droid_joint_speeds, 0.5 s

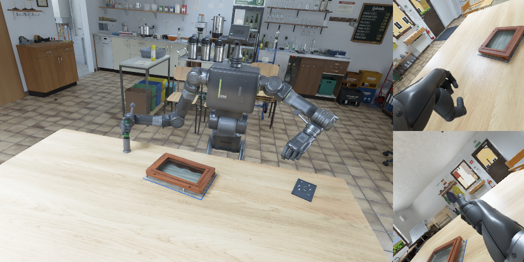R joints -3 17 64 82 111 -89 -8, 311 -487 175, 47 88 0, 85 -46 28, 0, tips 54 100 77, 22 60 88, 5 53 81, -12 50 79, -30 52 79. L joints 35 64 -20 106 89 -76 -9, 432 308 226, -12 -13 -98, -78 63 1, 13, tips 17 -27 106, 18 -67 107, 7 -44 74, -10 -40 66, -21 -39 59. Torso joints 311. Base. Camera 1392 79 779, -87 -17 -45, -23 97 7

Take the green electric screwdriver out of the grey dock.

[0.00, 0.01, -0.01, 0.00, -0.01, 0.03, 0.07, 1.00, 0.000, 0.000, 0.000, 0.000, -0.004, -0.007, 0.000, -0.002, -0.005, 0.000, -0.002, -0.003, 0.000, -0.002, -0.001, 0.00, 0.00, 0.00, 0.00, 0.00, 0.00, 0.00, 0.86, 0.000, 0.000, 0.000, 0.000, 0.000, 0.000, 0.000, 0.000, 0.000, 0.000, 0.000, 0.000, 0.000, 0.000, 0.000, 0.000, 0.000, 0.000, 0.000]
